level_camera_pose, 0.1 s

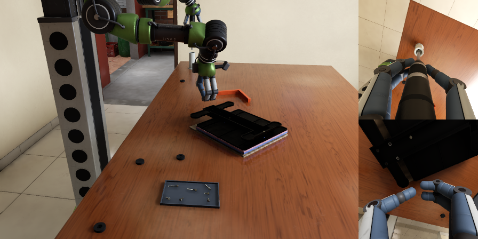R 86 385 981, 2 100 -5, 33 -5 -94, 7, tips 0 -13 129, 12 12 130, -12 12 130. L 74 276 1842, -3 100 2, 100 2 7, 20, tips 0 20 144, 12 -16 146, -12 -17 146. Base. Camera 511, -1 42 91, 100 2 0
R522596495502600495533495406007t500500500i500500500m500500500 L518569710497600502600502507020t500500500i500500500m500500500 B500500500

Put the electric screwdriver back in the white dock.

Ri500500499m500500499 L519575710497600502600502508004t500470485i500521490m500525489
